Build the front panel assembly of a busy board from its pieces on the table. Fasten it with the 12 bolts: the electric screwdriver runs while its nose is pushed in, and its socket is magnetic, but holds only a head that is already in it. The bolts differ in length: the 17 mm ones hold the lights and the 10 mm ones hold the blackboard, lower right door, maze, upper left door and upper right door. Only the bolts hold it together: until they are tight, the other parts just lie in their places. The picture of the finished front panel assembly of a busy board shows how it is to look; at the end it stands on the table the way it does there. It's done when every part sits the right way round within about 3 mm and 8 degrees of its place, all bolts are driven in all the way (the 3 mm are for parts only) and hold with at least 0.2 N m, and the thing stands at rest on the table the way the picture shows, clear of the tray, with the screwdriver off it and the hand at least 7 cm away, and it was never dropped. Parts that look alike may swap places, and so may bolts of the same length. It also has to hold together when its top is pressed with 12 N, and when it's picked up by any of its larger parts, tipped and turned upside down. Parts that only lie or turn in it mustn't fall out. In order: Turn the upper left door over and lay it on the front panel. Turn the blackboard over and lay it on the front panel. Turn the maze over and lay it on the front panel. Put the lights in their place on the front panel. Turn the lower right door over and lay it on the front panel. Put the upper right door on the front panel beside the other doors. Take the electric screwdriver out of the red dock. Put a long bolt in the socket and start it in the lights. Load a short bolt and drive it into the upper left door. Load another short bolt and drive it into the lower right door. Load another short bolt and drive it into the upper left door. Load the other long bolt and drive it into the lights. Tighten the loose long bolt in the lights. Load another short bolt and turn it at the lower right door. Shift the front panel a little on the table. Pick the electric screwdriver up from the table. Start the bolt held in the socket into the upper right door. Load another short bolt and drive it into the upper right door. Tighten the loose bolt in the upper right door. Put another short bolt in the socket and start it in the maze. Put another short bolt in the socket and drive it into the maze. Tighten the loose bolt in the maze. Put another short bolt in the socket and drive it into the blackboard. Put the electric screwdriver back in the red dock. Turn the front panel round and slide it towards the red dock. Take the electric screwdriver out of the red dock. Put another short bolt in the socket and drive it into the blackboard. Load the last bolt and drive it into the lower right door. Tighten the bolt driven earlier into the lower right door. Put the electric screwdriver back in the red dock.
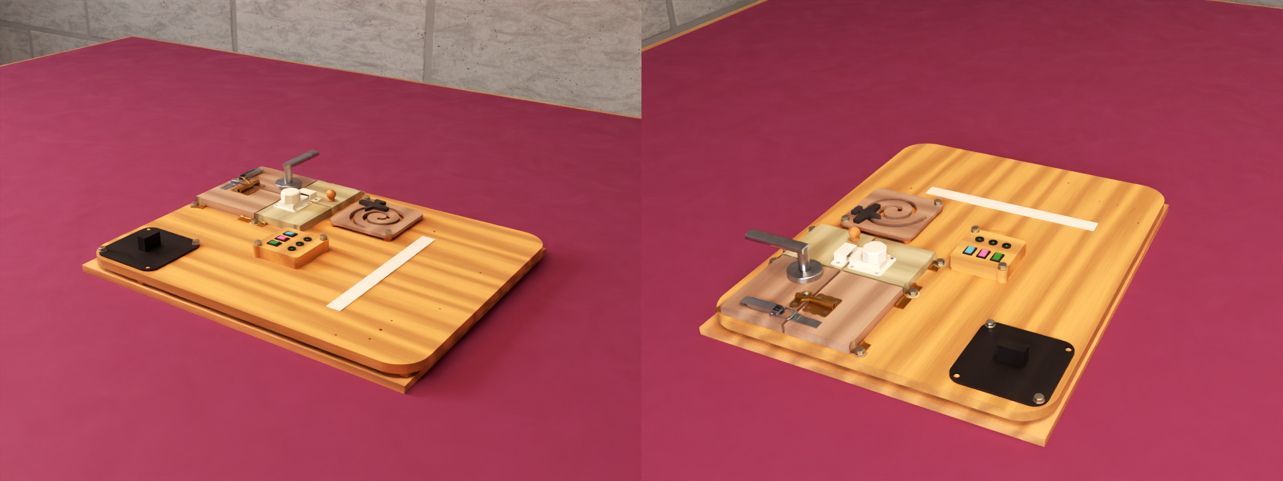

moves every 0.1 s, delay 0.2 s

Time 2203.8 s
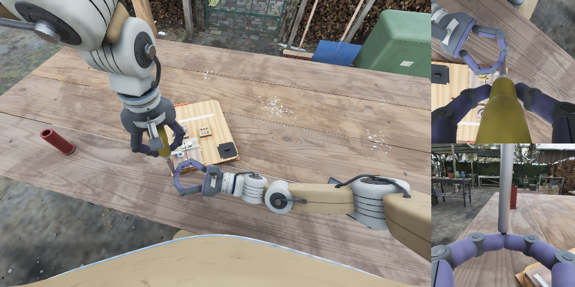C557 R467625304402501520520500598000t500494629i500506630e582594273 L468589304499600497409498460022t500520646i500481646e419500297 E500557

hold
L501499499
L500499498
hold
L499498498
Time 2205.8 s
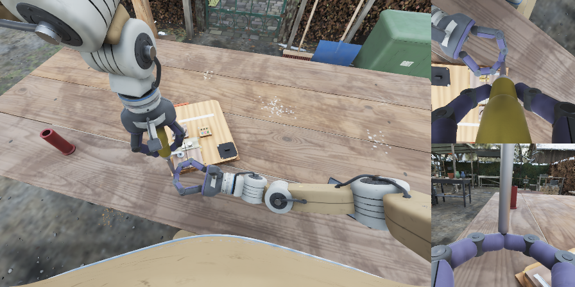C557 R467625304402501520520500598000t500494629i500506630e582594273 L468590304499600497406498465022t500520646i500481646e419500297 E500557

L500498499500519500500
L500498498500518500500
L500499498500517500500
L500499499500518500500
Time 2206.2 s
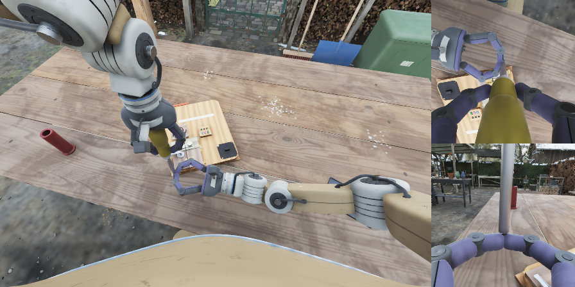C557 R467625304402501520520500598000t500494629i500506630e582594273 L468590304498600498400498492022t500520646i500481646e420499296 E500557

L500498499501518500500
L500498498501517500500
L500498498500517500500
L500498499500517500500e502497498
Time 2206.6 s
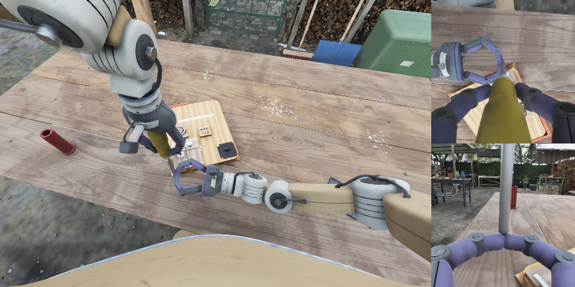C557 R467625304402501520520500598000t500494629i500506630e582594273 L468590304498600498401498515022t500520646i500481646e420498296 E500557

L500498500500518500500
L500499499500518500500
L500498499500518500500
L500498499500518500500
